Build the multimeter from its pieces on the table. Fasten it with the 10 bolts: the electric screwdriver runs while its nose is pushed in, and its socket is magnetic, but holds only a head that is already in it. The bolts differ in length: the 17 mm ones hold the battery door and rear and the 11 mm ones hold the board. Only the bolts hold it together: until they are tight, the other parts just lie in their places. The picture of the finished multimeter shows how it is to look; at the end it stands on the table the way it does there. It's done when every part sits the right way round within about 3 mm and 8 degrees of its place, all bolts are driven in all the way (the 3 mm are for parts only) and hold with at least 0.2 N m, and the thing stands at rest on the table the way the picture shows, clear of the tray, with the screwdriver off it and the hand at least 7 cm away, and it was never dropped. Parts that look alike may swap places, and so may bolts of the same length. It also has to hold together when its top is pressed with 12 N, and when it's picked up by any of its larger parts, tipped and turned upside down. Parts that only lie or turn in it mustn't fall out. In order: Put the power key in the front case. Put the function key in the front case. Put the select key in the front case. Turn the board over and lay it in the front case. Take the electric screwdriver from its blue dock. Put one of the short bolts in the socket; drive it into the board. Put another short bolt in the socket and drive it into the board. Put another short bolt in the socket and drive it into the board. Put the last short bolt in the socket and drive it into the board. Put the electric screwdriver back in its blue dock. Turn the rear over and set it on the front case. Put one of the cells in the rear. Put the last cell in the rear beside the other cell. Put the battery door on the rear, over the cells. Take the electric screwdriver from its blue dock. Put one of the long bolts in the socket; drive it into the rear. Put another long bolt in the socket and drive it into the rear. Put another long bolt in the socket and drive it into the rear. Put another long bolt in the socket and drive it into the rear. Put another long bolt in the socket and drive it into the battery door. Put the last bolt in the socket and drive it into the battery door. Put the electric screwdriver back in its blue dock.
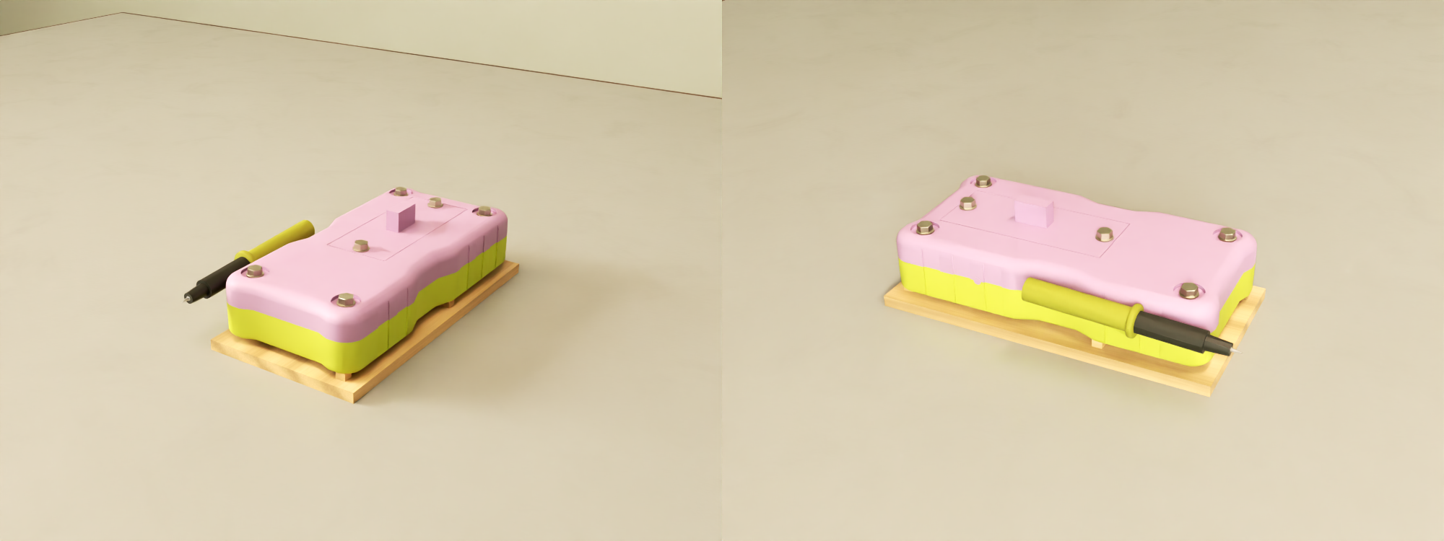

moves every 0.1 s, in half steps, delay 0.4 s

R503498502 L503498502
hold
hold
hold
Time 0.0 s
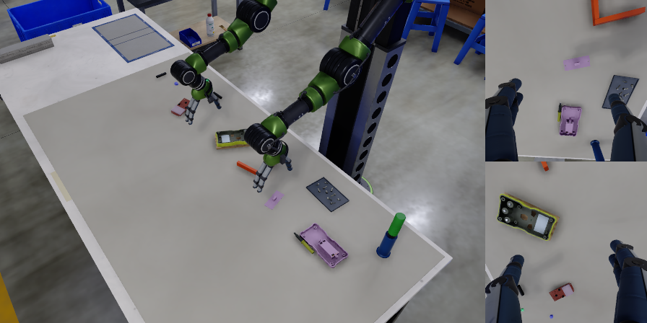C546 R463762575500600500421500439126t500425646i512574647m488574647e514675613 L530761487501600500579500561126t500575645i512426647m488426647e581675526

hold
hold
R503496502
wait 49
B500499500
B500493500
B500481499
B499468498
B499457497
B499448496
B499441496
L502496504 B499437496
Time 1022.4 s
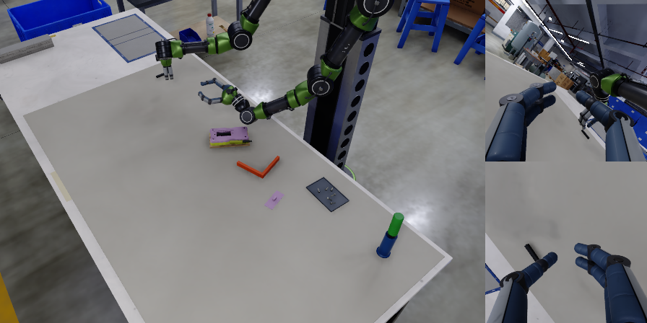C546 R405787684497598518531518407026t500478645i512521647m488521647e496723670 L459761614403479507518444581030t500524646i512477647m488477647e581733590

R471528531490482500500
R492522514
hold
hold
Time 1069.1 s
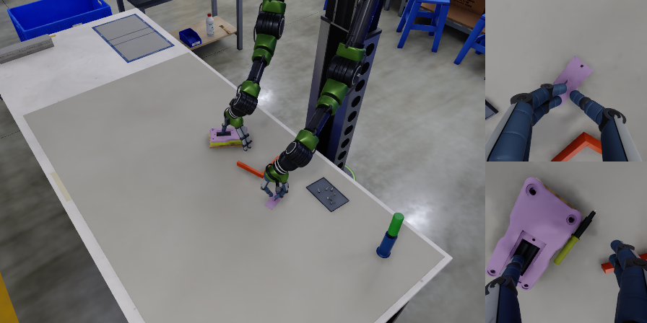C546 R494794570503600496571495430126t500425645i512574646m488574646e530694630 L534801500500600499400500506009t500515645i512492644m488486646e594701560

L505506504i500486506
L505508504i500485506
Rt500500501 L502498501500500500500i500485506
L503498502i500484506
L503500502i500487504
Li500504498
Li500509497
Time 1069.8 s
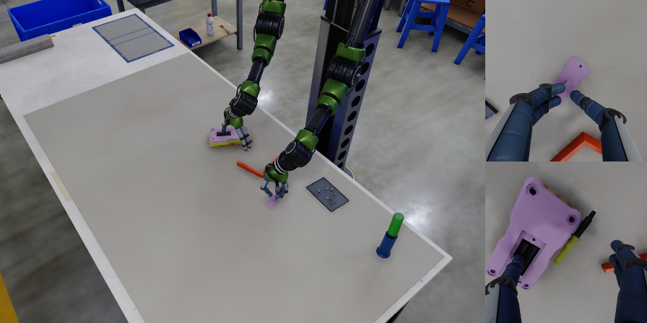C546 R494794571503600496571495430126t500425645i512574646m488574646e530694630 L533800500500600499400500506010t500515645i512490645m488486647e594701560

Li500509497
Rt500501500
Lt500498500i500504499m500502500
L502498504t500495500i500506500m500505500
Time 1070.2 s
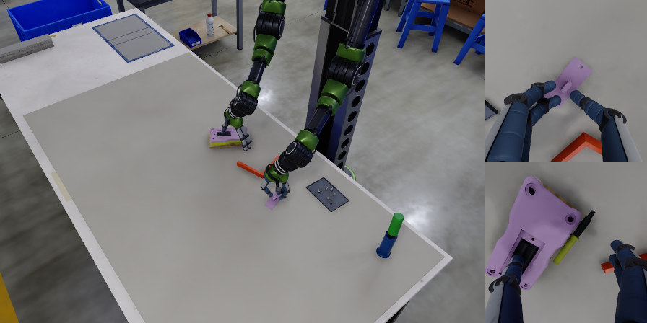C546 R494794570502600496571496430126t500424646i512574646m488574646e530694630 L534801499500600499400500506016t500515645i512479649m488486647e594701560

L500496503m500505500
Lt500495500i500506500m500505500
L500496503t500495500i500506500m500505500
Rt500501499 Lt500495500m500505500
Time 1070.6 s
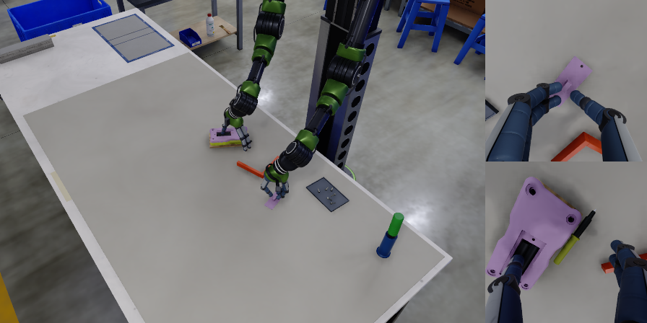C546 R494794570502600496571496430126t500425646i512574646m488574646e530694630 L534801500500600499400500506009t500513645i512487647m488487647e594701560

Lt500497499i500503499m500502499
Lt500494497i500506497m500505498
Lt500492496i500508496m500507497
hold
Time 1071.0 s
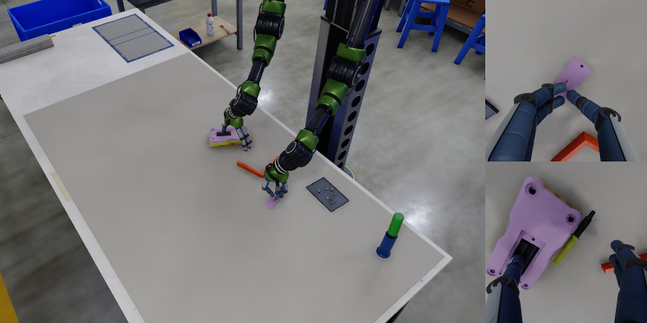C546 R494794570502600496571496430126t500425646i512574646m488574646e530694630 L534800500500600499400500506000t500508646i512493647m488493647e594701561

Rt500500501
hold
Rt500500501
hold
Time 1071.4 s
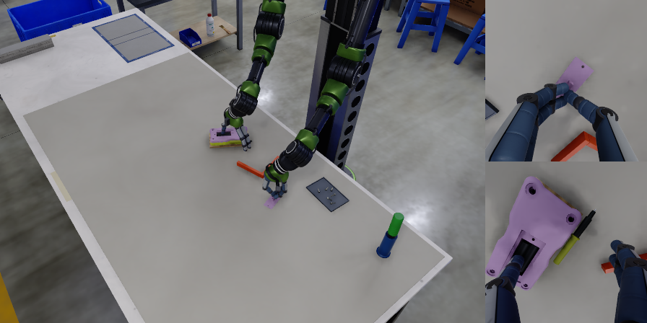C546 R494794570503600496571495430126t500425645i512574646m488574646e530694630 L534800500500600499400500506000t500505645i512495646m488496646e594701561

hold
hold
hold
hold
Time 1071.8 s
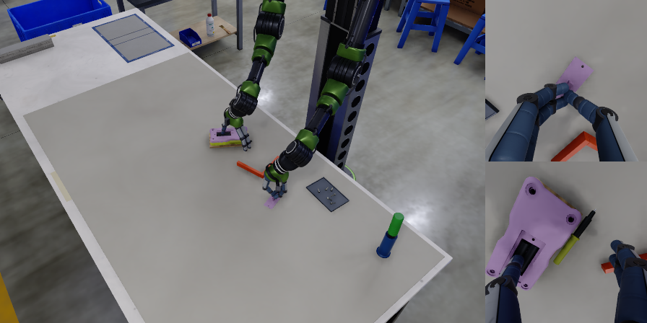C546 R494794570503600496571495430126t500425645i512574646m488574646e530694630 L534800500500600499400500506000t500505645i512495646m488497645e594701561

hold
hold
hold
hold
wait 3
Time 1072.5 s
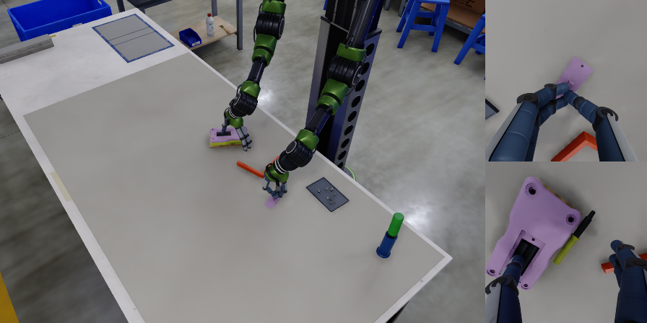C546 R494794570503600496571495430126t500425646i512574646m488574646e530694630 L534800500500600499400500506000t500505645i512495646m488497645e594701561

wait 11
Rt500501500
R500496503 L500496503
R499486502 L500486503
R495474503500502500500 L500472503
R480464512500506500500t500499500 L501450506500502500500
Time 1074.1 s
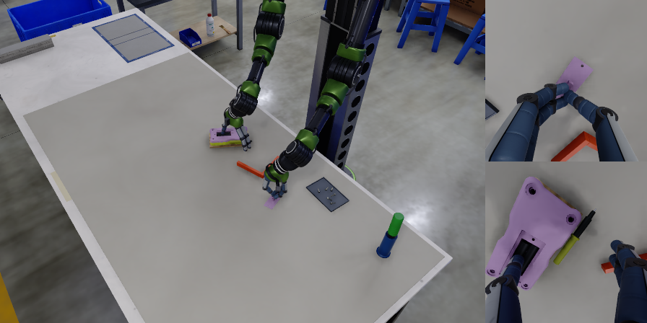C546 R494794570503600496571495430126t500425645i512574646m488574646e530694630 L534800500500600499400500506000t500505645i512495646m488497645e594701561

R462460526500510500500 L496438515502504501500t500493497i500507497
R436470546500518500500 L484440533502510501500
R413482559500524500500 L467456558502516501500
R396492568500528500500 L453476583502524501500
